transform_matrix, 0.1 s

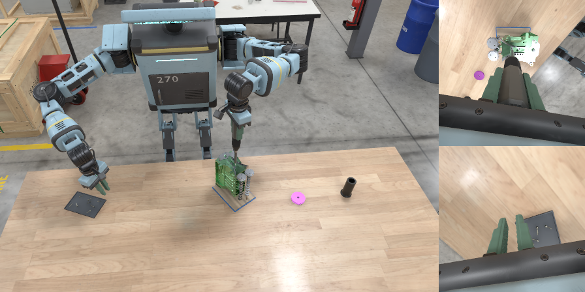R 500 -329 99, 7 19 -98, 86 -50 -4, 15. L 494 209 372, 0 1 -100, -94 -34 0, 31. Base. Camera 1338 77 1191, -69 6 -72, 9 100 0
right matrix: 0.498 0.864 0.071 0.500 0.844 -0.502 0.191 -0.329 0.201 -0.035 -0.979 0.099; gripper: 0.015
left matrix: 0.344 -0.939 -0.001 0.494 -0.939 -0.344 0.006 0.209 -0.005 -0.001 -1.000 0.372; gripper: 0.031
base: 0.000 0.000 0.000

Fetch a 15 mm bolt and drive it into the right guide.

right matrix: 0.541 0.840 0.034 0.502 0.836 -0.542 0.090 -0.371 0.094 -0.020 -0.995 0.080
left matrix: 0.344 -0.939 -0.002 0.494 -0.939 -0.344 0.006 0.209 -0.006 -0.001 -1.000 0.372; gripper: 0.000
